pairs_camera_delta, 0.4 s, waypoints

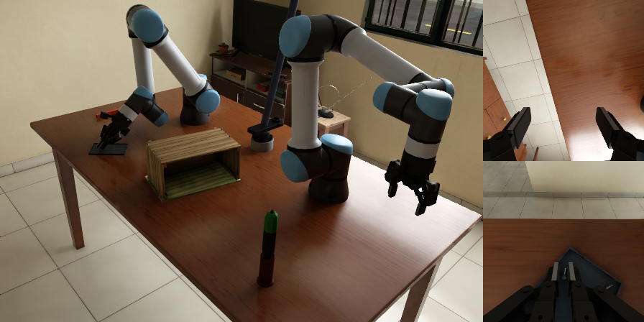R -585 -71 1781, -60 79 -14, -67 -39 63, 11. L 429 106 1105, -4 87 50, -50 -45 74, 84. Camera 1638, 4 -87 -49

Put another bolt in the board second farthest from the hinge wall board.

R: position x=+0 y=+4 z=+5 rotation rx=-0.1 ry=+0.3 rz=+0.2 grip=-1 | L: position x=+0 y=+0 z=+1 rotation rx=+0.1 ry=+0.5 rz=-1.0
